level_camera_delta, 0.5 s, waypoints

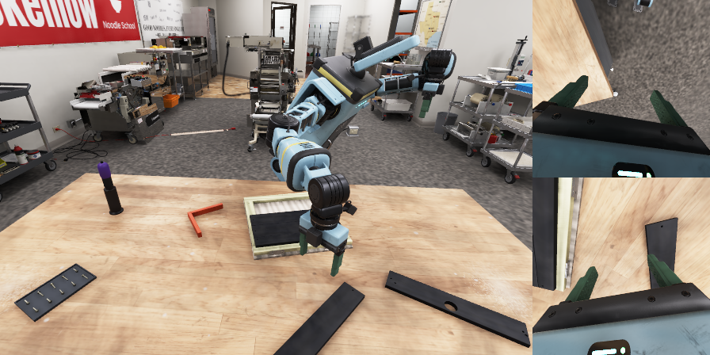R 141 517 521, 0 100 0, 69 0 -72, 88. L 675 289 1150, 0 100 0, 56 0 83, 110. Base. Camera 594, 0 47 88, 100 -1 0

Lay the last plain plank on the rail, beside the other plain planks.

R500500500 L500500500 B511481500
